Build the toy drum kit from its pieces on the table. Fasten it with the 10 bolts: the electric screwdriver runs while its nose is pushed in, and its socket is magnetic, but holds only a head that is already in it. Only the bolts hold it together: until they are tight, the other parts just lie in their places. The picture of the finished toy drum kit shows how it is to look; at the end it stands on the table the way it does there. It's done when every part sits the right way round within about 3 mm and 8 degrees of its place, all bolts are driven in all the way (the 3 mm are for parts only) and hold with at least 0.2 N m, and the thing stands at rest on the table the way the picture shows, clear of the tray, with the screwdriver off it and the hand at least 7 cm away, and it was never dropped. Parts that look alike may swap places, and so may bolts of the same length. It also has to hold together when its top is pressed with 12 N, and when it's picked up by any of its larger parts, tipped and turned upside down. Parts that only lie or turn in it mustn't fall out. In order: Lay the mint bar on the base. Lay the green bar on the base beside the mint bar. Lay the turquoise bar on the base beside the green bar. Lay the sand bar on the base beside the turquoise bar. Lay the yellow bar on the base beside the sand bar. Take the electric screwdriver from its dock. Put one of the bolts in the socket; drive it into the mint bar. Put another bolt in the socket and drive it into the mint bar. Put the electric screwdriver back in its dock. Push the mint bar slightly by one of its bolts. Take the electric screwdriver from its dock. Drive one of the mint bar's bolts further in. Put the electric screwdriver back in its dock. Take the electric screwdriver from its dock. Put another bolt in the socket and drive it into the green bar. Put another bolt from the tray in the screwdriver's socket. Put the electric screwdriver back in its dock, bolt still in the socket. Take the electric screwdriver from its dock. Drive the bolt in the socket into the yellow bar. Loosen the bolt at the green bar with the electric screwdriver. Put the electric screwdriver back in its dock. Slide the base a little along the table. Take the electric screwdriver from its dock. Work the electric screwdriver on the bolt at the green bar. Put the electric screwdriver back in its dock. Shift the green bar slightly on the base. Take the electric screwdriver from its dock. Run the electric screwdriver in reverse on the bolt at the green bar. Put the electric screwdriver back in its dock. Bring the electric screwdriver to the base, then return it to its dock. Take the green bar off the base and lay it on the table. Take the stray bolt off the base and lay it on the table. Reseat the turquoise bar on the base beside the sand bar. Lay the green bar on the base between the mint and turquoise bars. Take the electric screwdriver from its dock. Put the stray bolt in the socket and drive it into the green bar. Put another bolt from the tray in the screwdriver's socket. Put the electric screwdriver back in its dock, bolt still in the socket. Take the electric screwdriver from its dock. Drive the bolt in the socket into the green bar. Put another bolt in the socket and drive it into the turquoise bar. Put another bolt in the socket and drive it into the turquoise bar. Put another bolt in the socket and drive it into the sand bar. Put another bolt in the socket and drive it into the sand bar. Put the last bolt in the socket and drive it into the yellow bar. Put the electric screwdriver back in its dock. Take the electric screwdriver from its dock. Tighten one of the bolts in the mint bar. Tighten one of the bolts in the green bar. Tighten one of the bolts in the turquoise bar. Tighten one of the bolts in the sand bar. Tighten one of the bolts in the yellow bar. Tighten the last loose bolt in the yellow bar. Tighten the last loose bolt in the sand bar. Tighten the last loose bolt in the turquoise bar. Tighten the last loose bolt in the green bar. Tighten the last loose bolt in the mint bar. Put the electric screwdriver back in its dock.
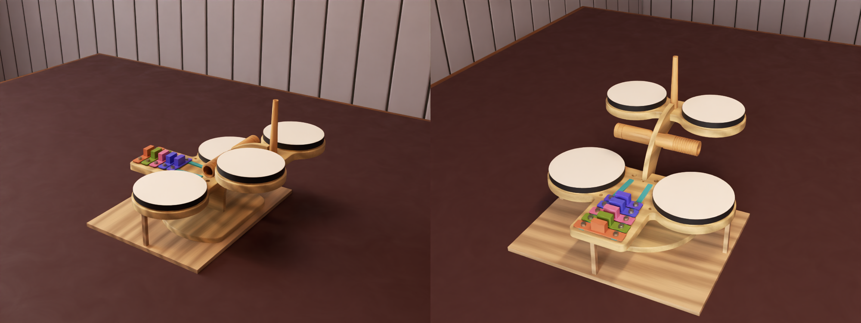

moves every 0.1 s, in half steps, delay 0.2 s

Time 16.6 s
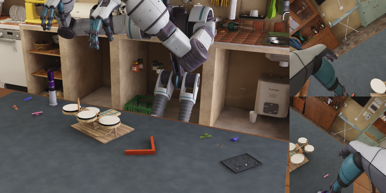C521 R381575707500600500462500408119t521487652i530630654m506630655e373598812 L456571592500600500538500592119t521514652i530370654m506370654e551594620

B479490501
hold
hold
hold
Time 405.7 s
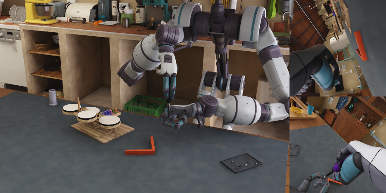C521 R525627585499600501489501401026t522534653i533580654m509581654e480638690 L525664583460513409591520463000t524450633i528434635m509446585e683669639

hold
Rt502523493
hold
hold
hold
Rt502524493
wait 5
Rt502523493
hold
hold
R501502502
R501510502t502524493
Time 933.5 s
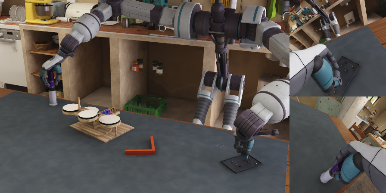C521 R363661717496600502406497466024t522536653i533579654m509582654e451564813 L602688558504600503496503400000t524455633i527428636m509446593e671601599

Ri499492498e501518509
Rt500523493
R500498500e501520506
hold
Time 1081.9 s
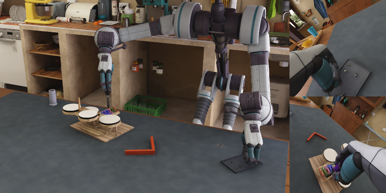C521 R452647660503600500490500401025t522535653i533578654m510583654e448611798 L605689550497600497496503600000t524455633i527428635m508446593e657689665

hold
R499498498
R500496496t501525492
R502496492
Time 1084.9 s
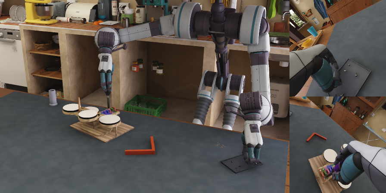C521 R452647659502600499490499401025t523535653i533578654m510582654e448612798 L605689550497600497496503600000t524455633i527428635m508446593e657689665

R498500497
hold
R502500496
R503498498
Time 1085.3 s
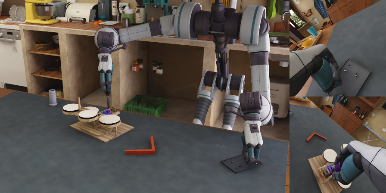C521 R452647659502600499490499401025t523535653i533578654m510582654e448612797 L605689550497600497496503600000t524455633i527428635m508446593e657689665

R504498500
R503498501
R502498503
hold
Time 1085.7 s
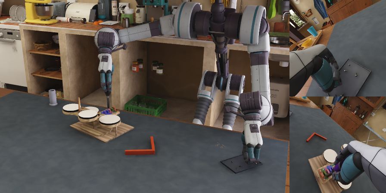C521 R452647658502600499490500401025t523535653i533578654m510582654e448613797 L605689550497600497496503600000t524455633i527428635m508446593e657689665

R500498504
R499500503
R497502502m498484494
hold
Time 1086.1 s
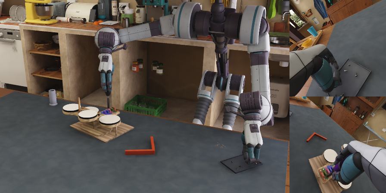C521 R452647659502600499490499401025t523535653i533578654m510582654e448612798 L605689550497600497496503600000t524455633i527428635m508446593e657689665

R500500500
R502500499
R502500499
R502502499
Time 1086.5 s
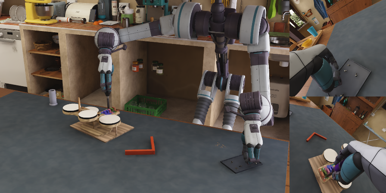C521 R452647659502600499490499401024t523536653i533578654m508582654e448612798 L605689550497600497496503600000t524455633i527428635m508446593e657689665

R503500498
hold
R503500501
R502500503
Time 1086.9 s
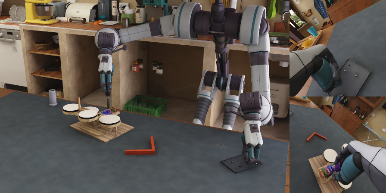C521 R452648659502600499490499401024t523536653i533578654m508582654e448613797 L605689550497600497496503600000t524455633i527428635m508446593e657689665

R500500504
Rt501525492
R498500501
R498500501
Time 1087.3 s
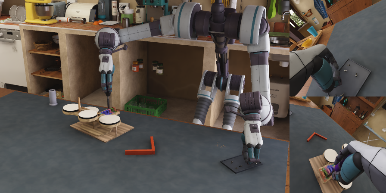C521 R452648659502600499490499401024t523536653i533578654m508582654e448612798 L605689550497600497496503600000t524455633i527428635m508446593e657689665

hold
R500500500t500525492
hold
hold
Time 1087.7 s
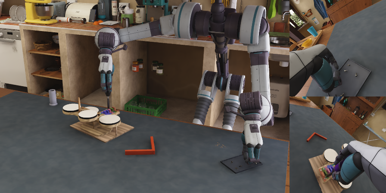C521 R452648659502600499490499401024t523536653i533578654m508582654e448612798 L605689550497600497496503600000t524455633i527428635m508446593e657689665

hold
hold
hold
hold
hold
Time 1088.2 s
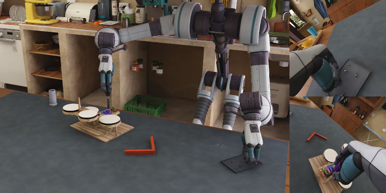C521 R452648659502600499490499401024t523536653i533578654m508582654e448612798 L605689550497600497496503600000t524455633i527428635m508446593e657689665

hold
hold
hold
hold
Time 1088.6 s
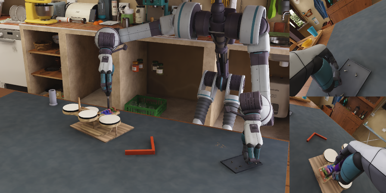C521 R452648659502600499490499401024t523536653i533578654m508582654e448612798 L605689550497600497496503600000t524455633i527428635m508446593e657689665

hold
R500498500
R497496499503502501500
R498496501
R501494502
R502494503
hold
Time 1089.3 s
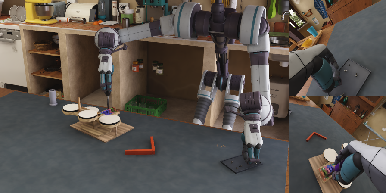C521 R452647659502600500489500401024t523536653i533578654m508582654e448612798 L605689550497600497496503600000t524455633i527428635m508446593e657689665

Rt500525492
R500498500502500499500
hold
hold
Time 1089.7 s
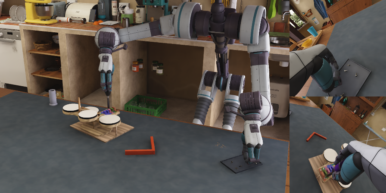C521 R452647659502600500489500401024t523536653i533578654m508582654e448612798 L605689550497600497496503600000t524455633i527428635m508446593e657689665

hold
Rt499525492
hold
hold
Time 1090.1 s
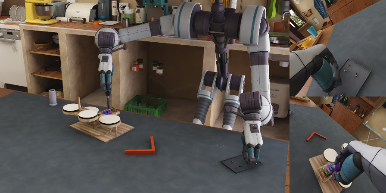C521 R452647659502600500489500401024t522536653i533578654m508582654e448612797 L605689550497600497496503600000t524455633i527428635m508446593e657689665

hold
hold
hold
hold
hold
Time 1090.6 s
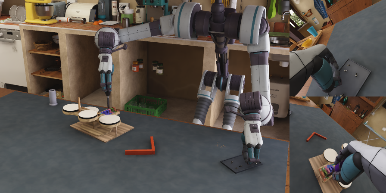C521 R452647659502600500489500401024t522535653i533578654m508582654e448612797 L605689550497600497496503600000t524455633i527428635m508446593e657689665

R501498502
R502498503
R502500503
R502500503m500484494
